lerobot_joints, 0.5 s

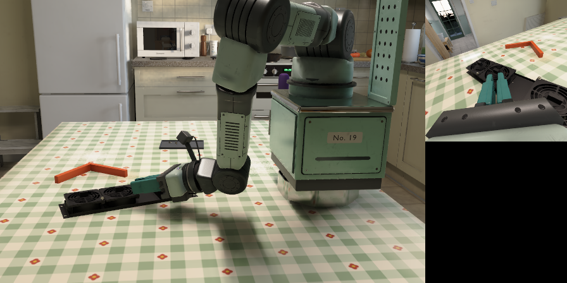R joints -54 79 -15 122 63 -68 -154, 432 56 48, 88 -39 -27, -41 -91 0, 11. Camera 362 1009 400, -10 -96 -25, -100 10 1
{"j1.pos": -53.5, "j2.pos": 79.3, "j3.pos": -15.2, "j4.pos": 122.3, "j5.pos": 63.3, "j6.pos": -68.1, "j7.pos": -153.6, "grip.pos": 11}

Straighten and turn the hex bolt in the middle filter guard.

{"j1.pos": -53.8, "j2.pos": 77.6, "j3.pos": -15.6, "j4.pos": 123.7, "j5.pos": 63.0, "j6.pos": -67.8, "j7.pos": -153.7, "grip.pos": 24}
